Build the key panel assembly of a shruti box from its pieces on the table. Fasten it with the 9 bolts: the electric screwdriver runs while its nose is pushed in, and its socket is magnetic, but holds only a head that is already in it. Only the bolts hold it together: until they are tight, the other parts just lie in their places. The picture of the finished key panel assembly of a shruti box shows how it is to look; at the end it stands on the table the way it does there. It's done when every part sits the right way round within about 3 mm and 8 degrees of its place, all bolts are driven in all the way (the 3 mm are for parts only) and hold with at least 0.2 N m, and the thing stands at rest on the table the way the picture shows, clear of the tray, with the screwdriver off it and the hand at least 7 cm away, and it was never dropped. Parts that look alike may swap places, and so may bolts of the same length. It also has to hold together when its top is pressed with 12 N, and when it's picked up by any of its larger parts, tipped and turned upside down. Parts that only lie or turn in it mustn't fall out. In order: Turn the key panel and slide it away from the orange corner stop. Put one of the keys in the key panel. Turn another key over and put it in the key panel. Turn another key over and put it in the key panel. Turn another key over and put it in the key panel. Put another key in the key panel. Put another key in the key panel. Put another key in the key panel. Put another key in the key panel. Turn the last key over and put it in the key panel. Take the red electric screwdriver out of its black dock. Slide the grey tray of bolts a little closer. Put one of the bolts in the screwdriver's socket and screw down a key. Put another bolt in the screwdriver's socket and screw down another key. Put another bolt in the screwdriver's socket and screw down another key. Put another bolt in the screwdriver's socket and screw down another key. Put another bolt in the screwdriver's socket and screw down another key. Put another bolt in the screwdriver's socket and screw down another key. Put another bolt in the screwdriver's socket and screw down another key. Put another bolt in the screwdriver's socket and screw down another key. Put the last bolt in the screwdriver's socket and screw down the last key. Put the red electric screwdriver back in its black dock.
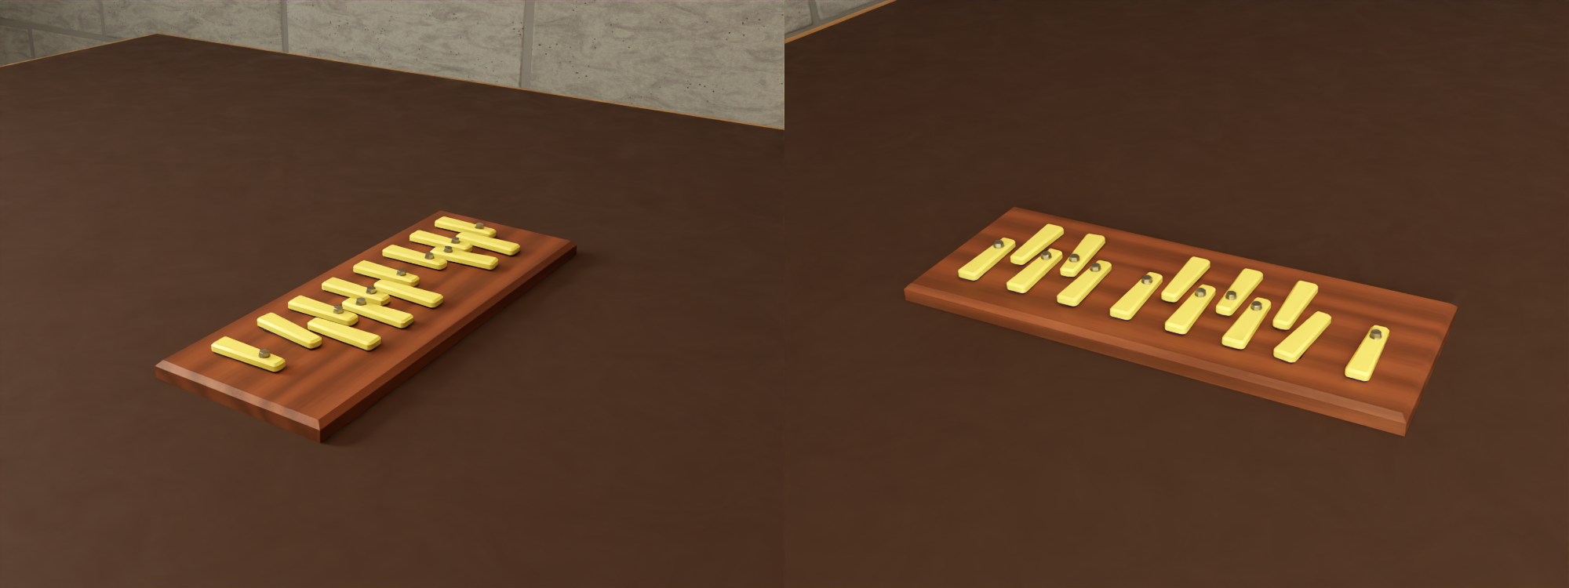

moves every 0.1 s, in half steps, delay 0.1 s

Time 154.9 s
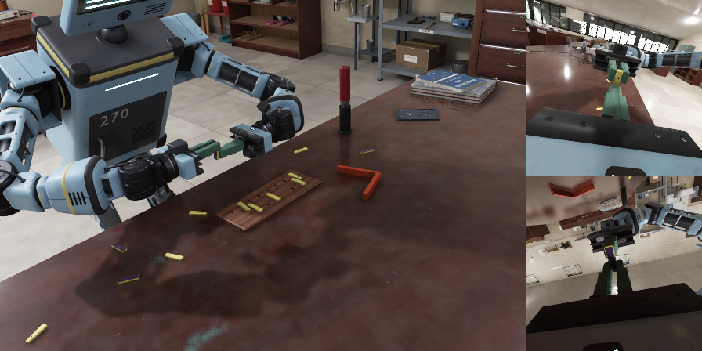C528 R462622520572500569431499572010e345623485 L462629520428500431431500572000e500634635

hold
L500500500498500501500
L498500499497500503500
L497500497495500505500
L497500497495500505500
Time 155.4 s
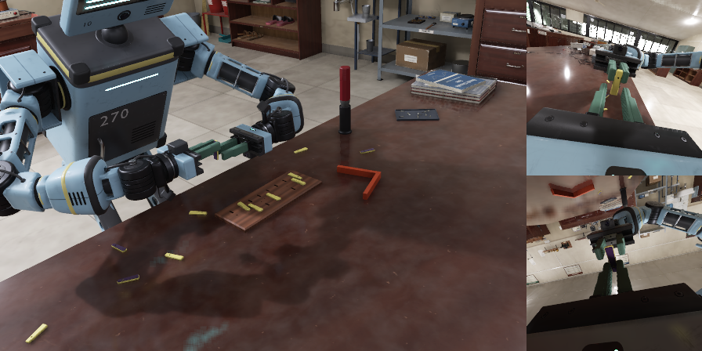C528 R462622520572500569431499572010e345623485 L462629520428498431431500572026e500635635

L496500499493500506500
L496500499494500508500
L497502497494500508500
hold
L498500499497500503500
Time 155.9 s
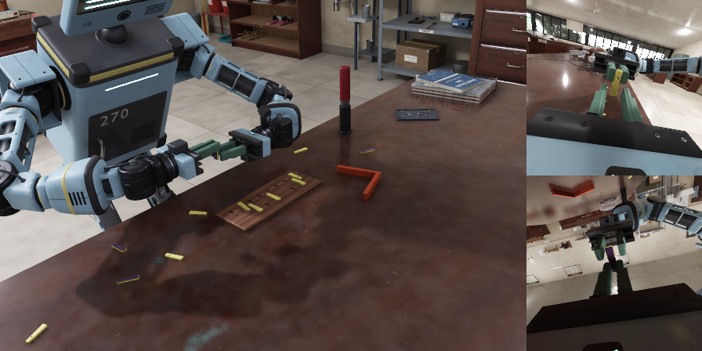C528 R462622520572500569431499572010e345623485 L461629519428490431431500572026e497640634

hold
hold
hold
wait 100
L499500498
L497500497
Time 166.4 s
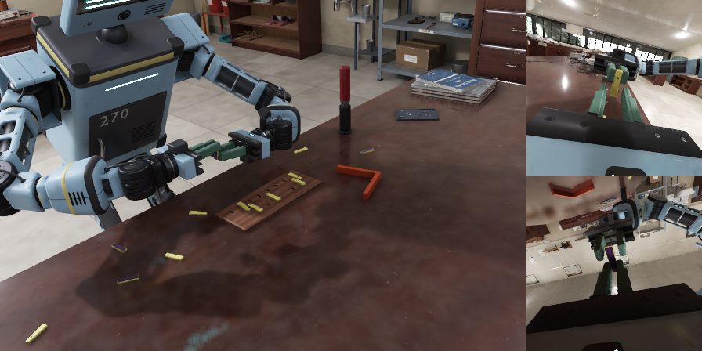C528 R462622520572500569431499572010e345623485 L460629519428488431431500572026e496641633

hold
hold
hold
L500500500500500500474
hold
hold
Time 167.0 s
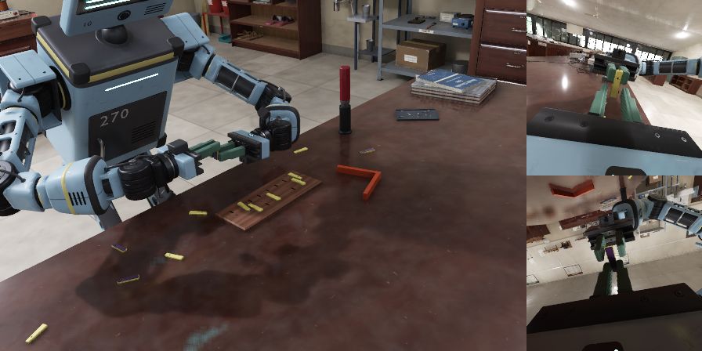C528 R462622520572500569431499572010e345623485 L460629519428488431431500572017e496641633

hold
hold
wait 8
R500500500500500500516
hold
hold
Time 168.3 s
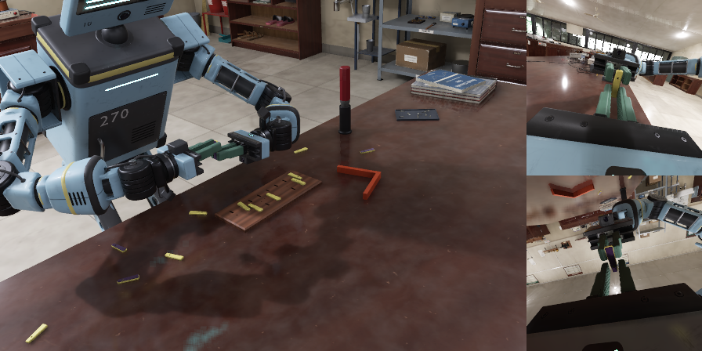C528 R462622520572500569431499572024e345623485 L460629518428488431431500572012e496641633

hold
R497500497
R491500490
R483500482
R475500478
R475498476
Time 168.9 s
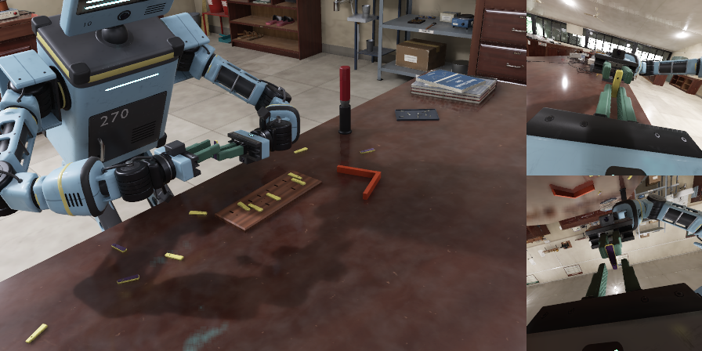C528 R460622518572500569431499572026e343623485 L460629519428488431431500572012e496641633

R480498481
R488500487
hold
R498500501
hold
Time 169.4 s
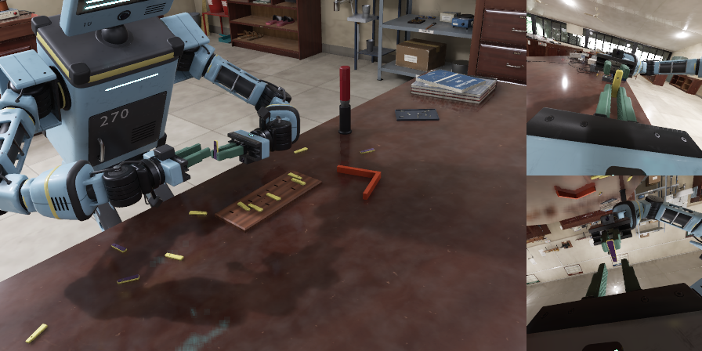C528 R455622514572500569431500572026e339623485 L460629519428488431431500572012e496641633

hold
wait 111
R498502499498500501500 L503502503501502498500
R493506498497496503500 L507508510506506492500
R484510496492492508500 L514520521514512484500
R471518494485488514500 L523536537523522473500
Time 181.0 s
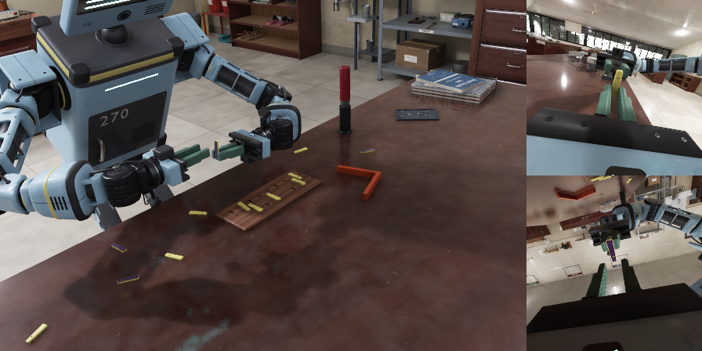C528 R455623514571502570430500571026e339623485 L461630519427491433432500574012e497639633

R459522489482484517500 L533548551530532460500
R453528486476480519500 L543556563533538449500
R448530484472478520500 L550560567532538443500
R444530485472476520500 L552560566529532440500
R444530485472476520500e496460493 L550554561526518443500
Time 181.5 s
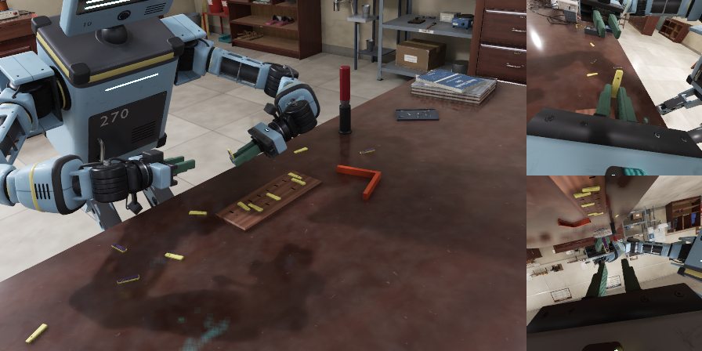C528 R444629511557526578420500559026e336614482 L470643534417537459456501590012e504622632

R445530480470478519500 L546544552522496452500e518450534
R444528478469476517500 L540536541520474461500
R445528480469476515500 L537530529518450468500
R447528480469480515500 L534528524520434474500
R447526480466484514500 L533522522521428478500
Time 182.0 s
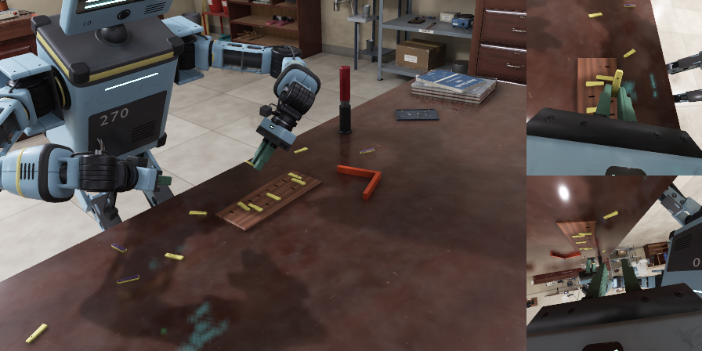C528 R428637506533556576409500540026e334605481 L482655546445575464445499583012e509610643

R447526480466490514500 L531520522522428481500
R450526479468502513500 L530520525525428485500
R452526476468512513500 L531520529526426489500
R451526474468518513500 L530520531529426492500e502478491
R451526474469520515500 L528520532530426496500
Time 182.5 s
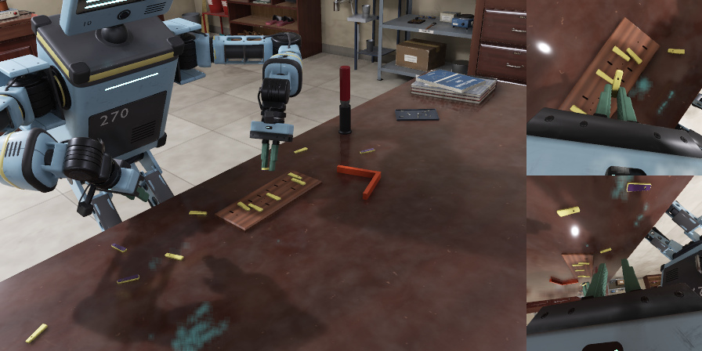C528 R414645500522580556407499538026e326599481 L491661553487590459404499530012e510603651

R451526474469522515500 L527522530531426500500
R451524474469522517500 L525522530530426504500
R451524474472522518500e469484509 L524520533529426506500e499494473
R452522476472522520500 L519520532526432509500
R450524479473522522500 L516524529522440511500
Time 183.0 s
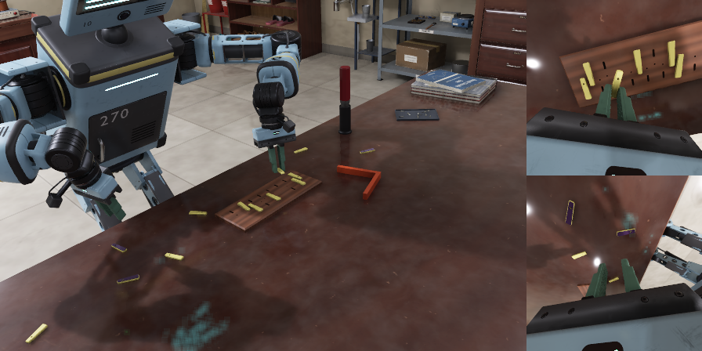C528 R400652493517595526417499556026e314596484 L498667562506599485408499461012e510600645

R452524478475522522500 L511528524516452512500
R456520477478520519500 L506526515508468508500
R464514483483516515500 L502522506505482505500
R472510489489510511500 L499518502
R484506494494506508500 L498510501
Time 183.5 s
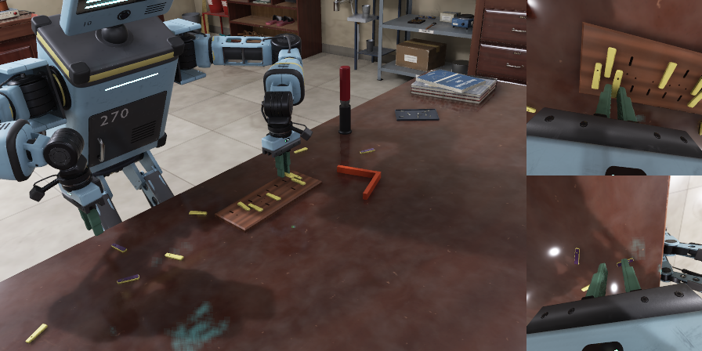C528 R388657487503600503430500571026e310595485 L501673567500600500430500429012e510603642

R495502497497502503500
R500500500
hold
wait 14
L500502500
L500504500
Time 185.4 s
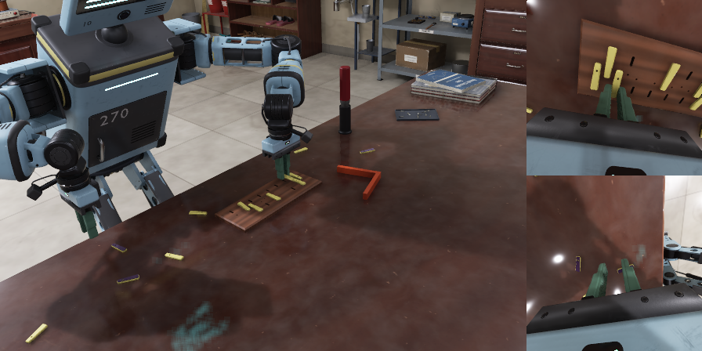C528 R386658486499600500431500573026e310595485 L500674567500600500430500428012e510604642

L500508500
L500510500
L500510500
L500508500
L500506500
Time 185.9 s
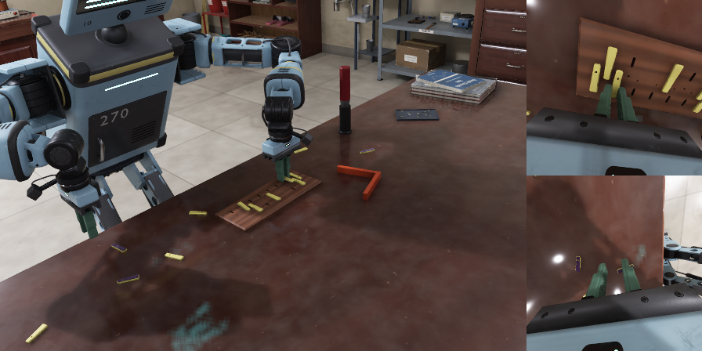C528 R386658486499600500431500573026e310595485 L500676567500600500430500428012e509605642

L500504500
hold
hold
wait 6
L500500500500500500514
L500500500500500500506
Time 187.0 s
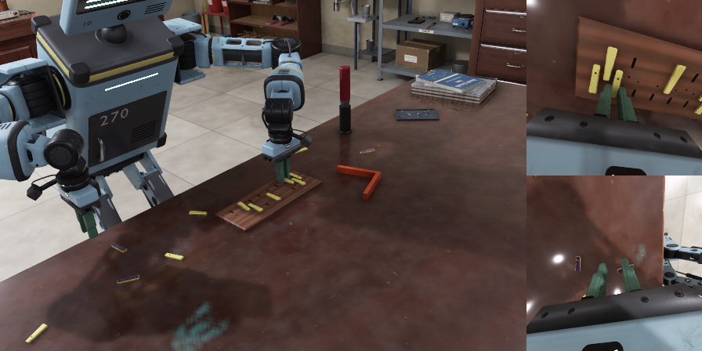C528 R386658486499600500431500573026e310595485 L500677567500600500430500428012e509605642

hold
hold
hold
L500496500
L500488500500500500505
L500478500
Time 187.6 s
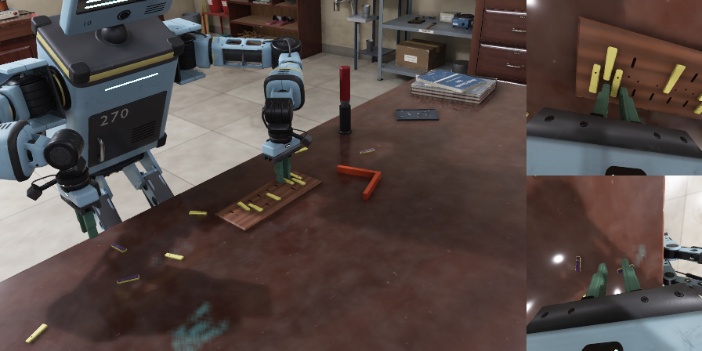C528 R386658486499600500431500573026e310595485 L500677567500600500430500429018e509605642

L500472500500500500503e502480501
L500472500
L500474500
L500482500
hold
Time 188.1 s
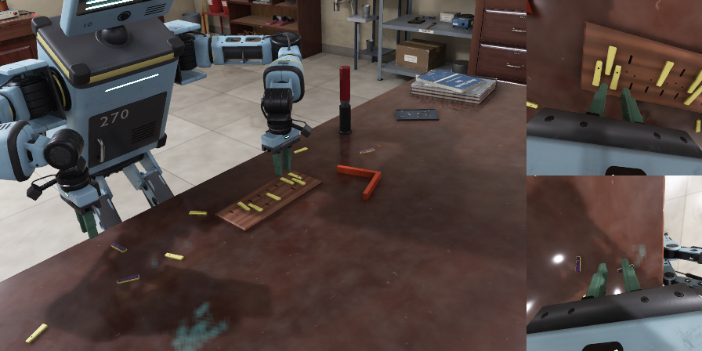C528 R386658486499600500431500573026e310596485 L500670567500600500430500429026e510601643

hold
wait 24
R500500500500498500500
R501502502500492500500e502492499
R504504505500482500500
R507508509500464500500
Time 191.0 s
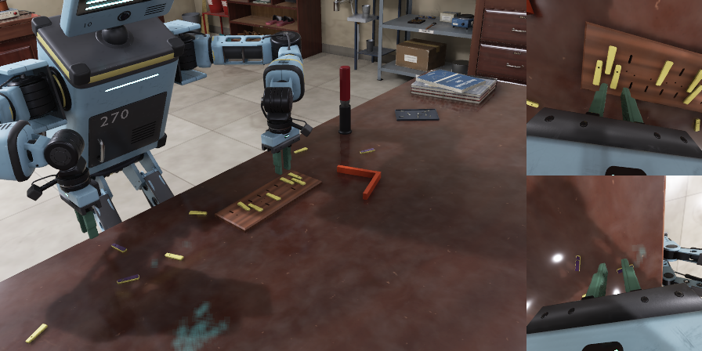C528 R386658486499600500429500571026e310595485 L500670567500600500430500429026e510601643

R510512512500448500500
R514514515500436500500
R517516516500428500500
R517518518500424500500e521500494
R516518518500422500500
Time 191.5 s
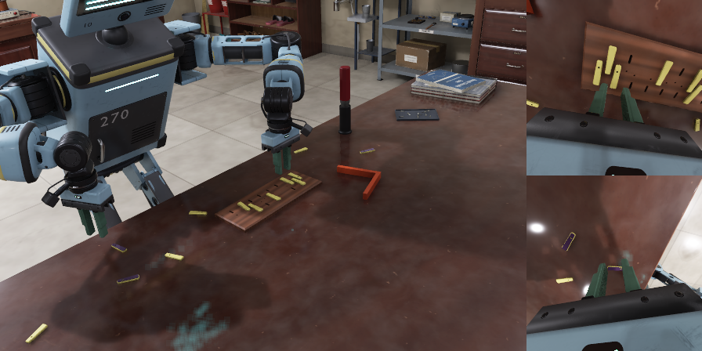C528 R389661489499600500404499528026e313596484 L500670567500600500430500429026e510601643

R517514518500422500500
R517516518500422500500
R517516518500424500500
R516516518500426500500e522500496
R514514515500432500500
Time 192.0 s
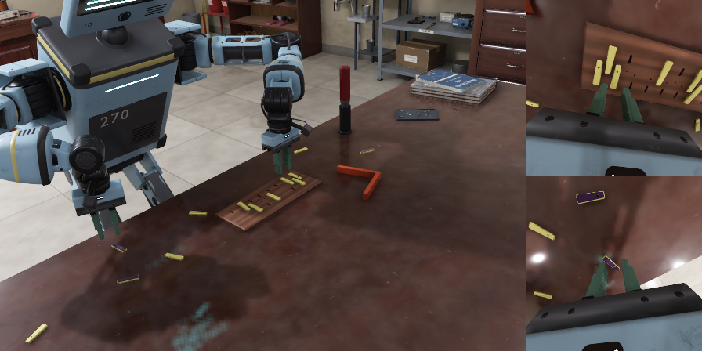C528 R394666494499600500410499456026e319597482 L500670567500600500430500429026e510601643

R512512513500440500500
R507510510500458500500
R506504507500474500500
hold
R500502500500498500500
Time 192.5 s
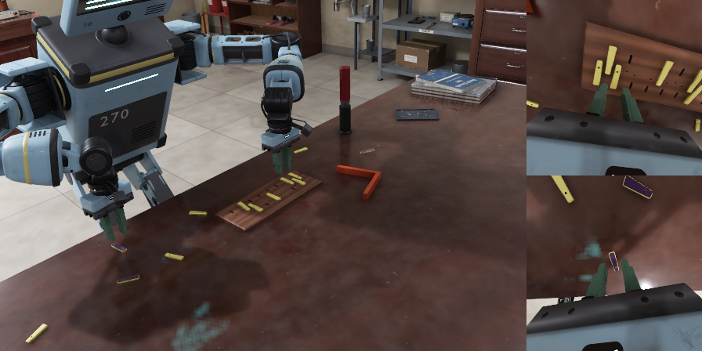C528 R397669498500600499440499420026e323598482 L500670567500600500430500429026e510601643

hold
hold
hold
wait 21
R497504503
R492512508500498500500
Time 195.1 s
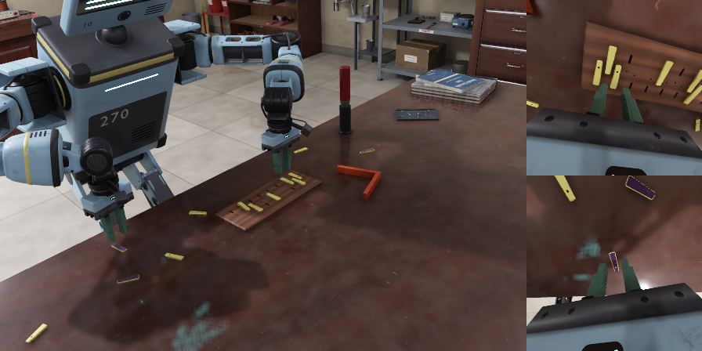C528 R397669498500600499442499419026e323598482 L500670567500600500430500429026e510601643

R485520513
R482528516500498500500
R482532516
R483534515500498500500
R488528510
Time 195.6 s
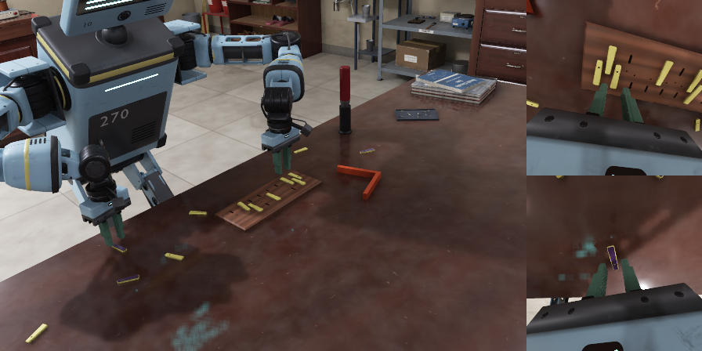C528 R392676501499600499443499418026e321601482 L500670567500600500430500429026e510601643

R493520506
R499512502
R500508500
Re502494499
hold
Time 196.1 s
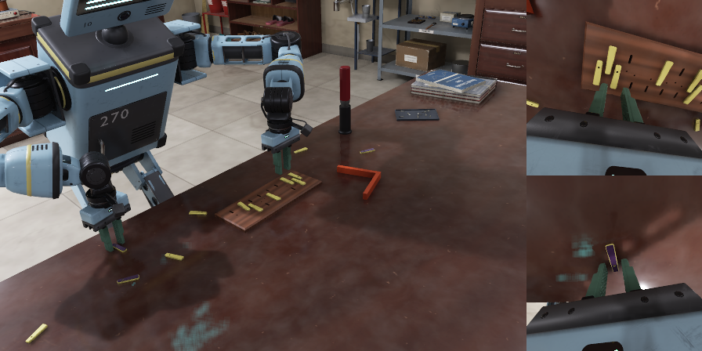C528 R391680502499600499443499418026e321603482 L500670567500600500430500429026e510601643

hold
hold
R500500500500500500474
hold
hold
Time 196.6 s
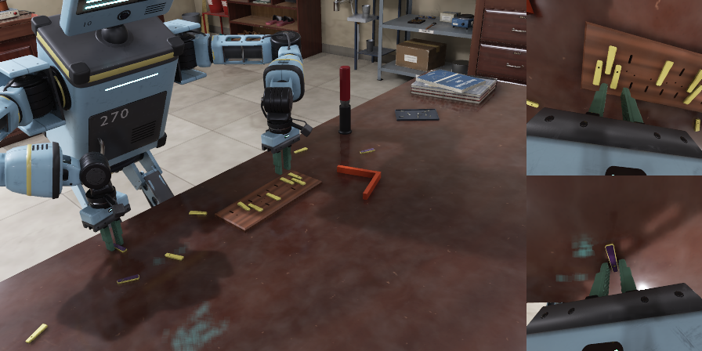C528 R391680502500600499443499418012e321602482 L500670567500600500430500429026e510601643

hold
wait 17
R500494500 L499498498498502499500
R500486500 L498494494497506497500
R502470501502502499500 L493484483492518492500
R507458502502504501500 L488474472484530486500
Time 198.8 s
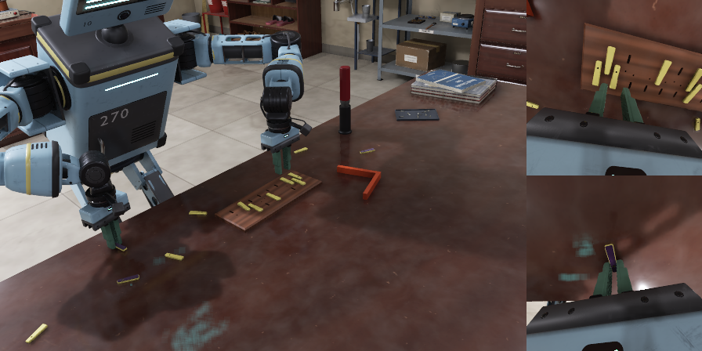C528 R391679502500600499444499417010e321602482 L500669567501600499429500430026e510600643

R522446504504516505500 L483462463474540482500
R540440508507528510500 L479454456468548482500
R558440513512542513500 L476452451464554483500
R573440515516556514500e582474496 L472452445463556486500
R584442518521564515500 L470450446460556490500
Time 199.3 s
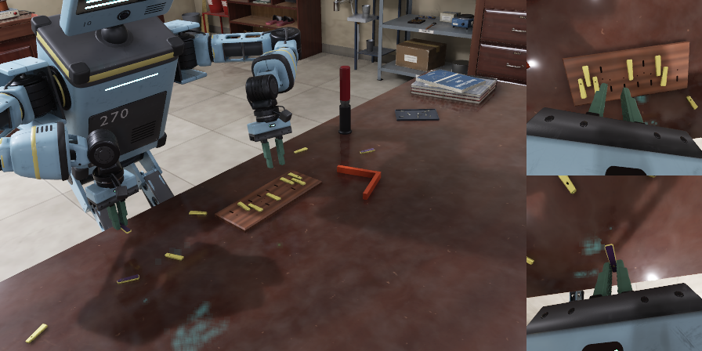C528 R399664504494600506428500431010e329597481 L495659556510595472407499463026e510598646

R586442519522564512500 L466448447459556495500e501500527
R589442521526564509500 L465448450458554499500
R586444519529564506500 L462450454457552504500
R580450519534560503500e540498508 L464456460455550509500
R572454521542554501500 L467462466454546513500
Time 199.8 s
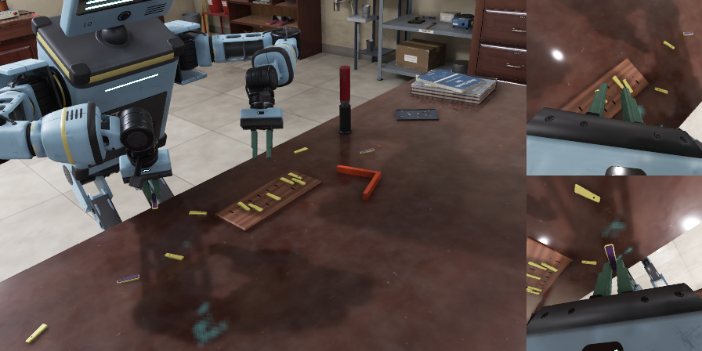C528 R423648509494594533401499485010e350593482 L486645542490577437401500515026e510599652

R564458520548548495500 L475466472453542517500e495560518
R550468517554542491500 L481474478454536521500e489596513
R547466514556540486500 L483472482455534525500e482608503
R547462512555540480500 L481472485456534529500
R548462509556540476500e468548497 L481472485457532531500
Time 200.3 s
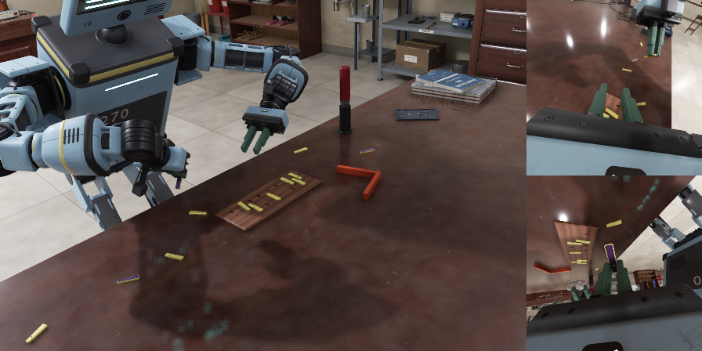C528 R440637515521569569404499529010e351600482 L479635535453541422414500551026e508617655

R552460508556540470500 L479474483463530531500
R554460508555542466500 L476478482470526527500
R552462508549540466500 L471484479479518521500
R547466512539534468500 L468490476489510511500
R542476515526524476500 L470494475495504505500
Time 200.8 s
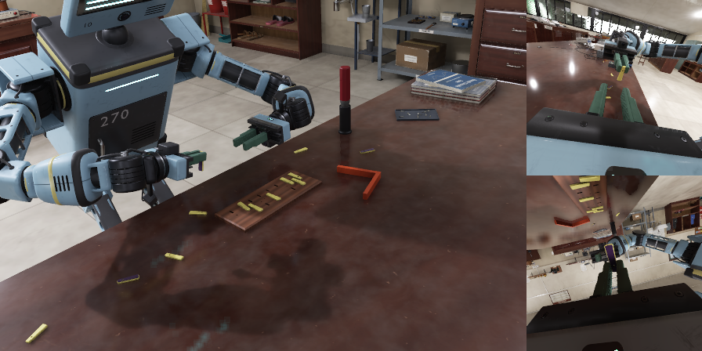C528 R453627517558524578420499560010e344616483 L474629531430505429429500570026e501637645

R534486517516516483500 L475500476
R525494514 L483502482
R513498511 L491500490
R506500507 L495500497
R501500504500500500500
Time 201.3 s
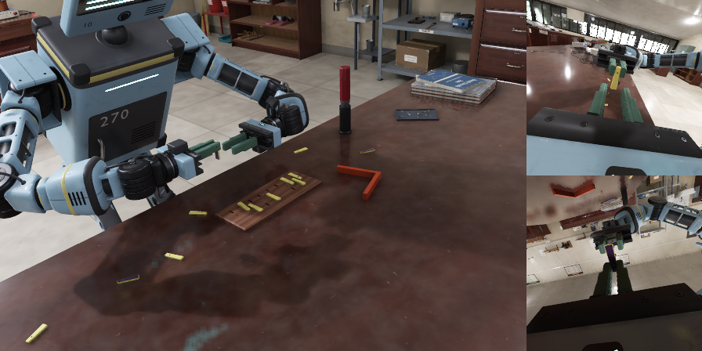C528 R462622520572500569431500572010e345625486 L468628525428500431431500572026e499639639

R500500500
hold
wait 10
L499500498
L496500495
L492502492
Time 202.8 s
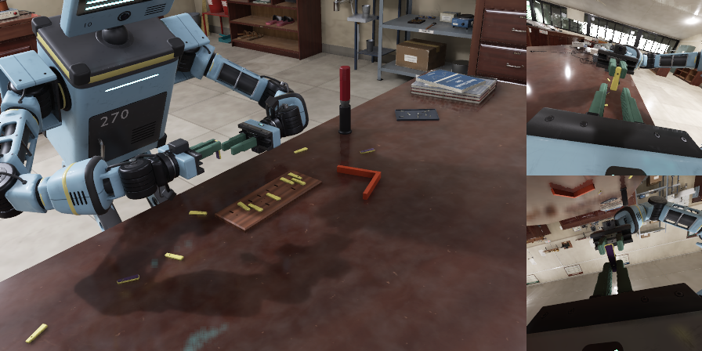C528 R463622521572500569431500572010e346625486 L467628525428500431431500572026e499639639

L486502487
L483502484
L483502482
L486502485
L491500490
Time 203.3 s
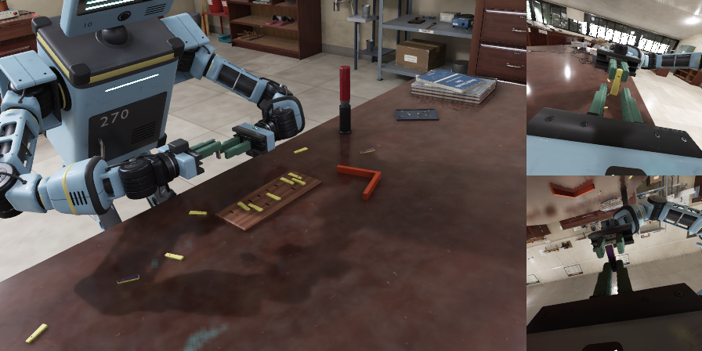C528 R463622521572500569431500572010e346625486 L463629521428500431431500572026e498639636

L494500493
hold
hold
L500500500500500500474
hold
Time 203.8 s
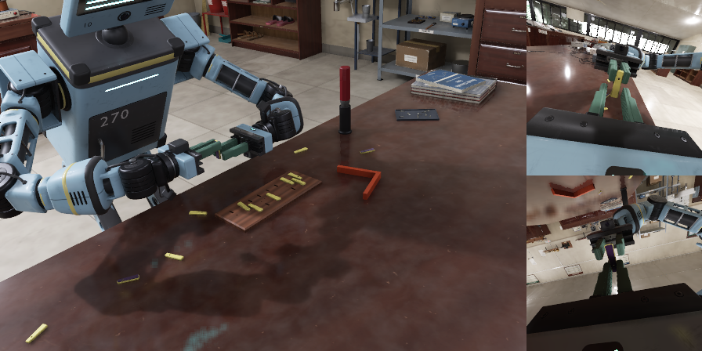C528 R463622521572500569431500572010e346625486 L462629520428500431431500572025e497640634

hold
hold
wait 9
R499500502500498500516
hold
hold
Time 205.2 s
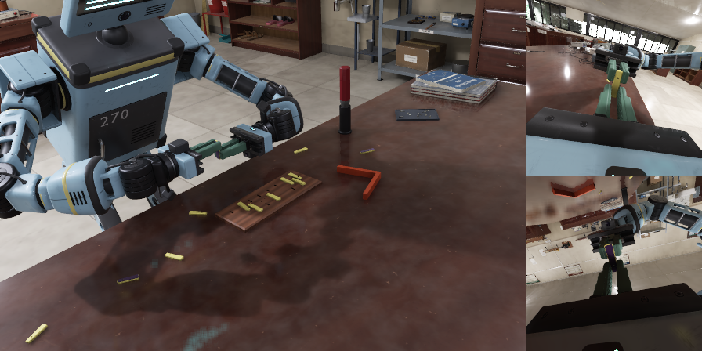C528 R463622521572500569431500572013e346625486 L462629520428500431431500572012e497640634

hold
R497500497
R489500491
R481500485
R477500477
